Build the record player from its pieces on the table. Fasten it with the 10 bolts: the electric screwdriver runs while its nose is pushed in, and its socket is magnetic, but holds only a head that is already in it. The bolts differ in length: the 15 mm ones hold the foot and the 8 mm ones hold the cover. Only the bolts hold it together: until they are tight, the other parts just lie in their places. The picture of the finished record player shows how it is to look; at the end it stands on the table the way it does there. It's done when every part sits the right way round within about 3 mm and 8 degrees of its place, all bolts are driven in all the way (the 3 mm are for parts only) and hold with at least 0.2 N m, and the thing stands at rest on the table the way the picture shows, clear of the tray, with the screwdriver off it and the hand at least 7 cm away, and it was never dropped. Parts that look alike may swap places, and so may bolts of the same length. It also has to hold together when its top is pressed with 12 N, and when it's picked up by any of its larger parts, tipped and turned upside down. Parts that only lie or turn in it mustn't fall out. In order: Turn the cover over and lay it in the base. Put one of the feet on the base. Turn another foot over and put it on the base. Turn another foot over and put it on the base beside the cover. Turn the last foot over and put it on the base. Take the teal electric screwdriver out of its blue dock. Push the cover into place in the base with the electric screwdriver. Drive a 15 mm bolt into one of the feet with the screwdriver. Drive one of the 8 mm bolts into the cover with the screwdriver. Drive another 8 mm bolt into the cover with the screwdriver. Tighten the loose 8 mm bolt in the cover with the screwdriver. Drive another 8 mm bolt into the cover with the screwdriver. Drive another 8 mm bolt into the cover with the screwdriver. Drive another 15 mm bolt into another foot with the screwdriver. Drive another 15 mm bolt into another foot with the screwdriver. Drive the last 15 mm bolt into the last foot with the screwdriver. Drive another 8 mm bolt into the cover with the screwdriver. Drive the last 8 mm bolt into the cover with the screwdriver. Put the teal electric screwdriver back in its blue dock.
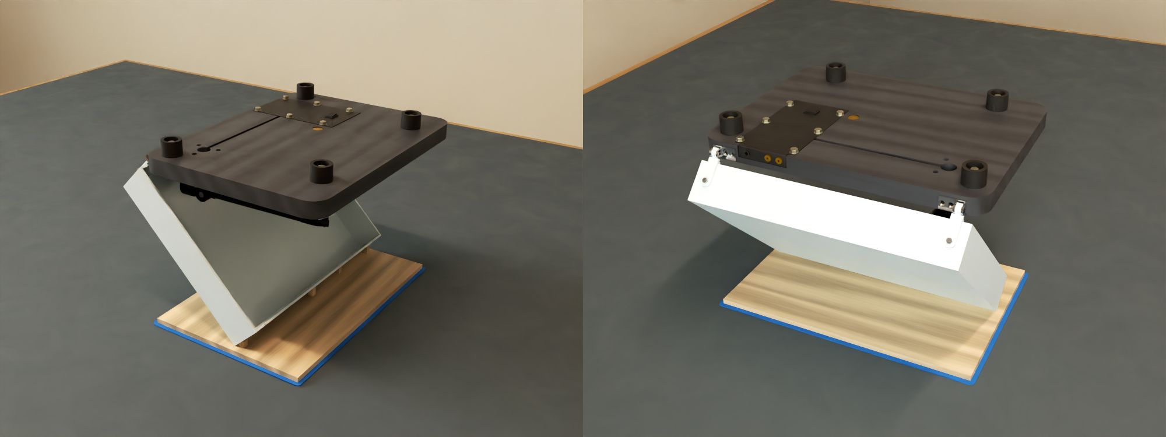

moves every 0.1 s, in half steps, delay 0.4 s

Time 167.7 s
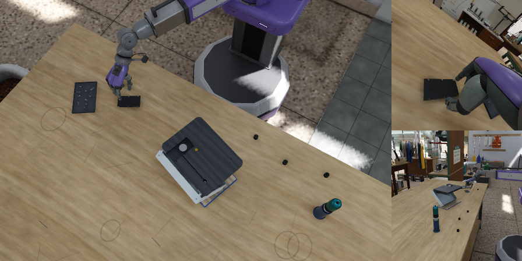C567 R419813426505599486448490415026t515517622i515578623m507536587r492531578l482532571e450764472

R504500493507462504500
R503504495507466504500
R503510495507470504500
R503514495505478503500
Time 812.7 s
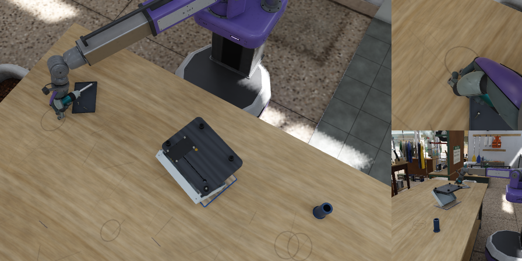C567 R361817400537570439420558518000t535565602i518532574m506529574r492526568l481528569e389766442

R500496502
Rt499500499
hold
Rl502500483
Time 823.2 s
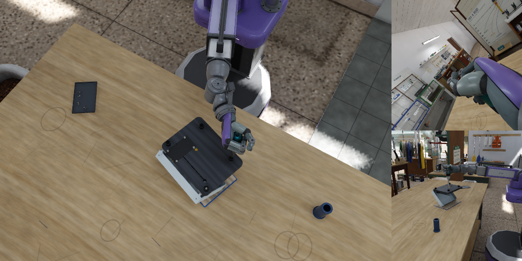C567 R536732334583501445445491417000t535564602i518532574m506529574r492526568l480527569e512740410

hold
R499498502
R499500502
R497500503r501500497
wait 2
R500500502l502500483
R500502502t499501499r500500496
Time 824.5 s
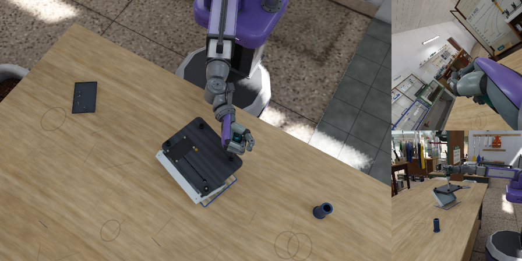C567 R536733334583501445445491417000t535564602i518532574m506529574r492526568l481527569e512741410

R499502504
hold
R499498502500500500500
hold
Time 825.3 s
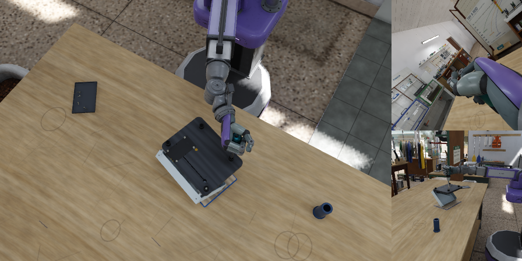C567 R536735335583501445445492417000t535565602i518532574m506529574r492526568l481527569e512742410

hold
Rt498502499
hold
hold
hold
hold
Rt498502500
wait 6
Rt498502498
Rr500500496
hold
R498496500
R500494500t497502499
hold
Rt498501500
Rt499501500
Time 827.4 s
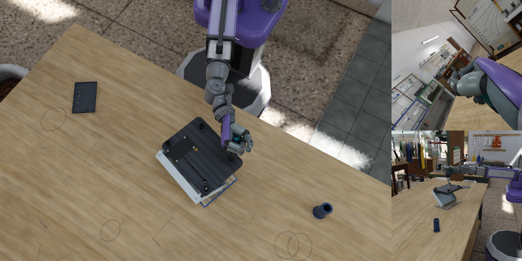C567 R536735335583501445445492417000t535565601i518532574m506529574r492526568l481527569e512742410

R499498502500500502500
R499500502
R499502502
R499502502
R499502502
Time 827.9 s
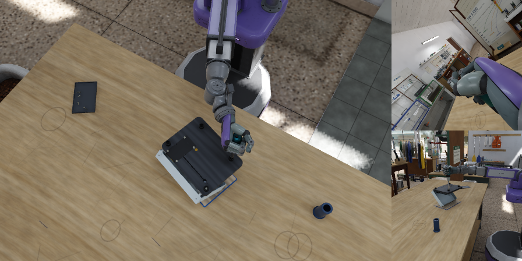C567 R536734334583501445445492417000t534565602i518532574m506529574r492526568l480527569e512742410

hold
Rl503500482
Rr500501496
hold
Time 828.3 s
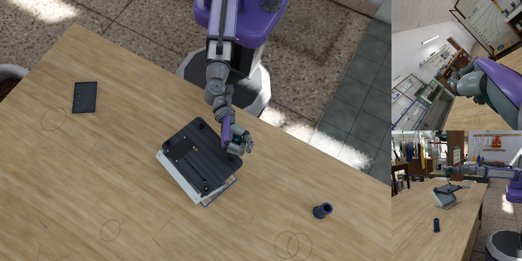C567 R536735334583501445445492417000t534565602i518532574m506529574r492526568l480527569e512743410

Rl502500483
hold
hold
hold
Rt499501499
Rt500501500
Rr500500497
Rt499500500
hold
Rt499501499
Rr500500496l502499483
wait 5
R499498504l502500483
hold
R499498504
R499498504
R499500504r499500496
R499502502
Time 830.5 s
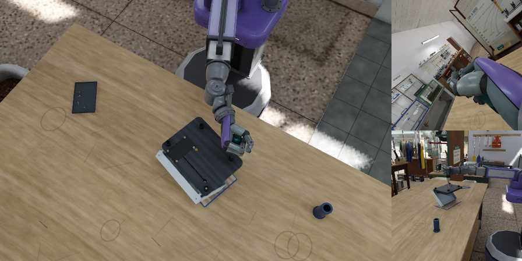C567 R536736334583501445445492417000t535565602i518532574m506529574r492526568l480527569e512743410

R499504502
R499504502
R499504502
hold
Rr500500496
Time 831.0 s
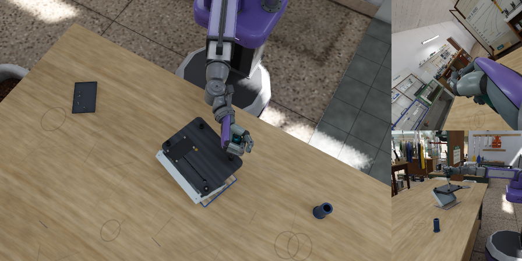C567 R536736334583501445445492417000t535565602i518532574m506529574r491526568l480527569e512744410

R499496502
hold
R499498502t498501500
Rt499501500
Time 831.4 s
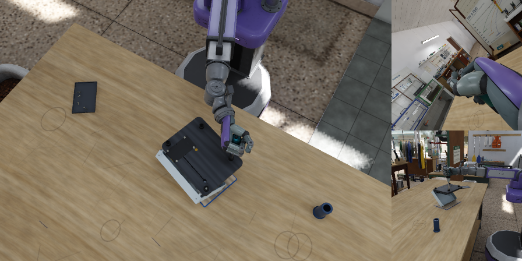C567 R536737335583502445445492417000t535565602i518532574m506529574r491526568l481527569e512744410

hold
Rr500500497
hold
Rt498502499
hold
hold
hold
Rt498502499r500500496
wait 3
Rt498502498
hold
Rl502500483
hold
R499496502t498502500
R499494502
R500494502
Rt499500500
R500496502
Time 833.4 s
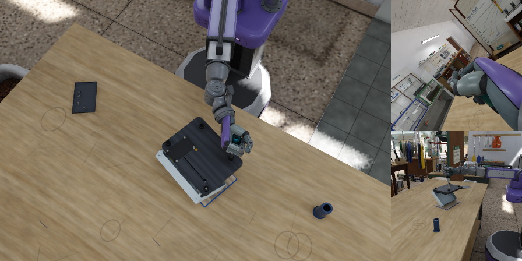C567 R536737334583502445445492417000t535565601i518532574m506529574r492526568l481527569e512744410

Rt499500500
R499498502t500501500
R499502502
R499504502
hold
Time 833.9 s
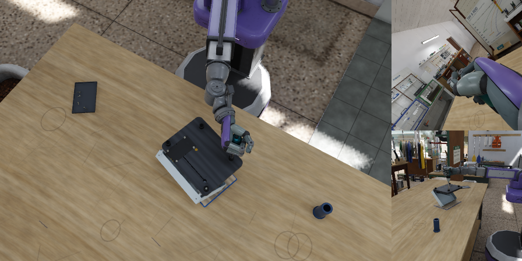C567 R536737334583501445445492417000t535565602i518532574m506529574r492526568l481527569e512744410

R499502502
Rt498501499
hold
hold
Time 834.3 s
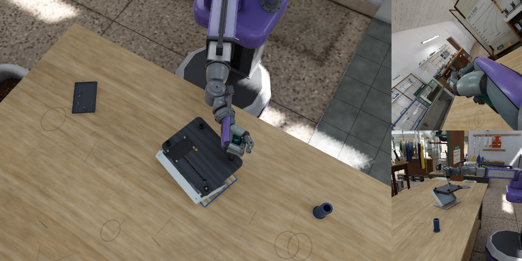C567 R536737334583502445445492417000t536564602i518532574m506529574r492526568l481527569e512744410

hold
Rt498502499
hold
hold
hold
Rt498502499
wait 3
Rt497502500
hold
hold
Rt498502499
hold
hold
Rt498502498
R499502502
R499504502r499500496
hold
hold
R498504500
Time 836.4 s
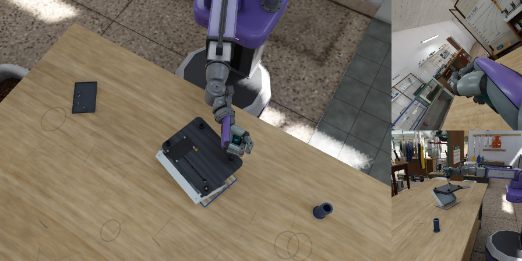C567 R536737334583502445445492417000t534565602i518532574m506529574r492526568l481528569e512744410

hold
Rt499502500
R499502502
hold
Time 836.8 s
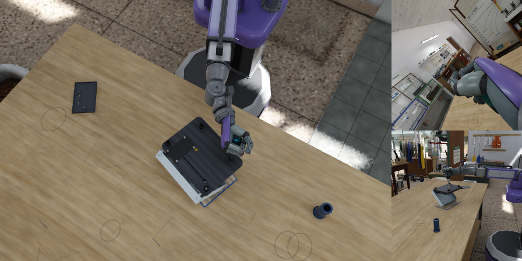C567 R536738334583502445445492417000t534565601i518532574m506529574r491526568l481528569e512745410

R499504502
Rt498502499
hold
Rt498502498
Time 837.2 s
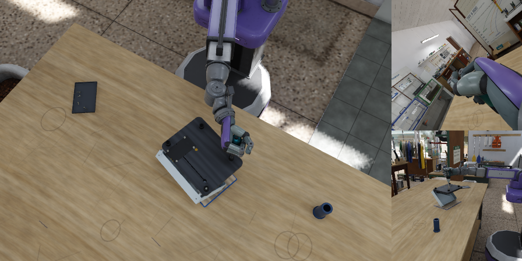C567 R536738334583503445445492417000t535565602i518532574m506529574r491526568l481528569e512745410

R499504502
hold
Rr500500497
hold
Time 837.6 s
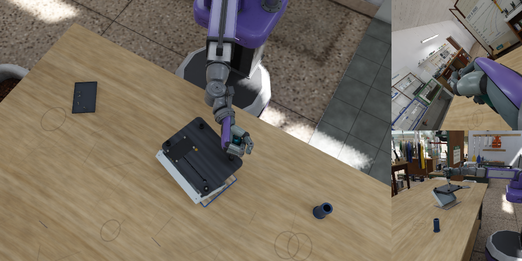C567 R536738334583503445445492417000t535565602i518532574m506529574r491526568l481528569e512745410

R496504501
hold
Rt498501500
hold
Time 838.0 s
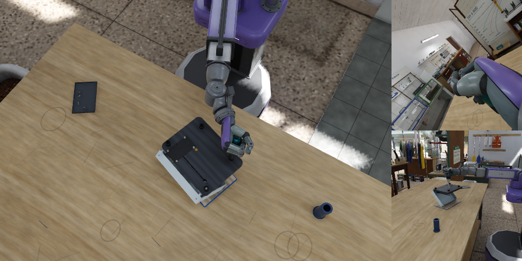C567 R536739335583503445445492417000t534566601i518532574m506529574r492526568l481528569e512745410

hold
R499504502
hold
hold
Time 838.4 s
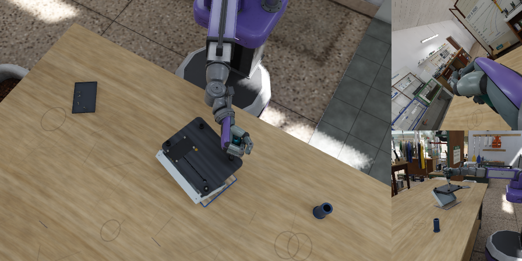C567 R536739334583503445445492417000t534566601i518532574m506529574r492526568l481528569e512745410

hold
hold
hold
R498504500
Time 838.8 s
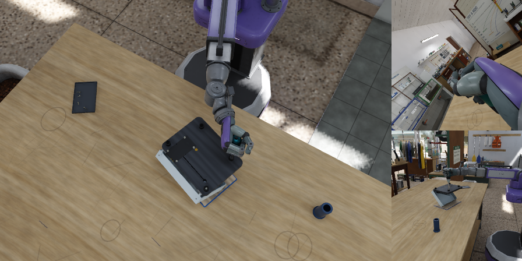C567 R536739335583503445445492417000t534565602i518532574m506529574r492526568l481528569e512745410

hold
hold
hold
Rr499500496
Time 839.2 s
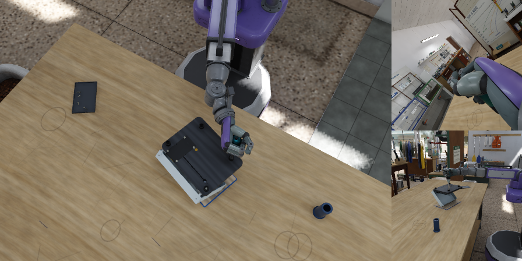C567 R536739335583503445445492417000t534565602i518532574m506529574r492526568l481528569e512745410

hold
hold
R499504502
hold
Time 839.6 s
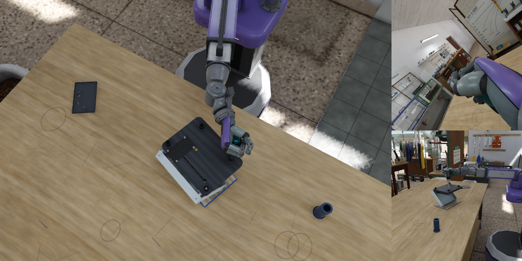C567 R536739334583503445445492417000t534565602i518532574m506529574r492526568l481528569e512746410

hold
hold
hold
hold
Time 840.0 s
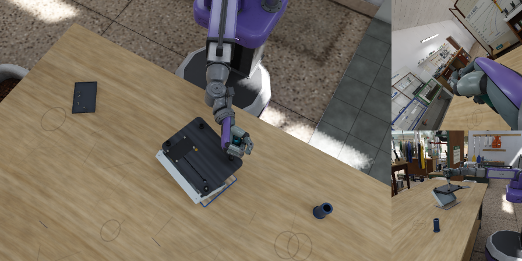C567 R536740335583503445445492417000t534565602i518532574m506529574r492526568l481528569e512746410

R496504501
Rr499500497
Rt499501500l501499484
hold
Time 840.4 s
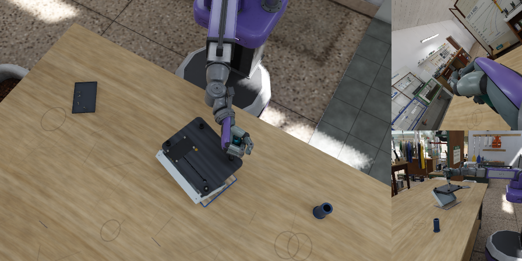C567 R536740335583503445445492417000t534565602i518532574m506529574r492526568l481528569e512746410

hold
Rt499502499
Rl501500483
hold
